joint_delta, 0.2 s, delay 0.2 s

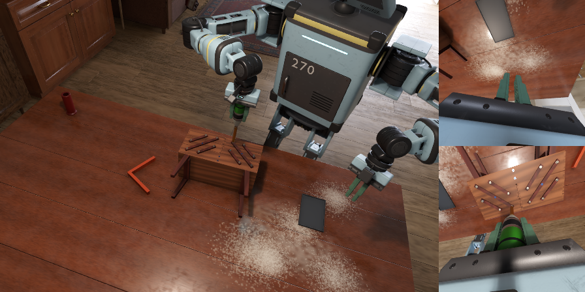R joints 93 35 -82 113 -92 97 57, 390 -130 292, -1 -1 -100, 35 -94 1, 37. L joints 104 74 -104 127 -109 67 -133, 406 328 252, 34 -5 -94, 17 98 1, 12. Torso joints 512. Base. Camera 1142 270 1019, -59 -36 -73, -60 79 9

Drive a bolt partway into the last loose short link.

R509497507499511508503463 L500500500500499499500500 B500500500
